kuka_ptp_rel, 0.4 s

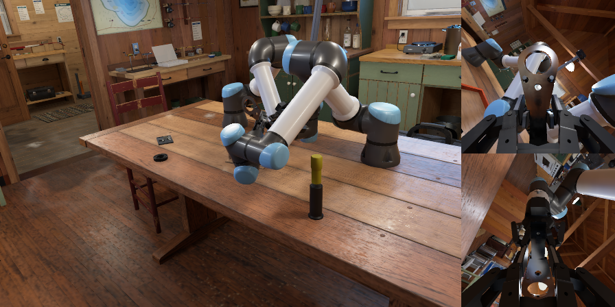R joints 66 51 92 233 156 -126, 414 150 222, 100 -1 0, 0 58 81, 36. L joints 4 48 74 8 58 -133, 460 133 234, -81 -47 34, 0 58 81, 44. Camera 1416 995 641, -63 -68 -38, -71 70 -8

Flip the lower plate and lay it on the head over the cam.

R: PTP_REL {A1 -0.89, A2 0.16, A3 -0.37, A4 -0.21, A5 -0.89, A6 0.00}
L: GRIP(25.4)
